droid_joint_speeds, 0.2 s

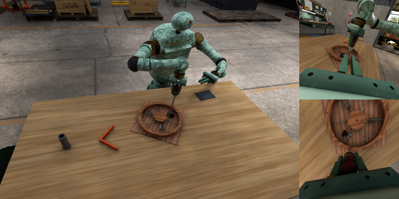R joints 112 53 -89 115 -129 119 67, 490 -246 937, 8 -8 -99, -71 -70 0, 35. L joints 63 38 -58 109 -71 38 -66, 497 -20 962, 7 -99 -9, -100 -7 0, 10. Torso joints 211. Base. Camera 1128 -873 1631, -62 41 -66, 50 86 6

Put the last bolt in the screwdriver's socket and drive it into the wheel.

[0.03, 0.01, 0.01, 0.01, 0.02, 0.01, -0.05, 0.78, 0.00, 0.00, 0.00, 0.00, 0.00, 0.00, 0.00, 0.91, 0.000, 0.000, 0.000, 0.00]
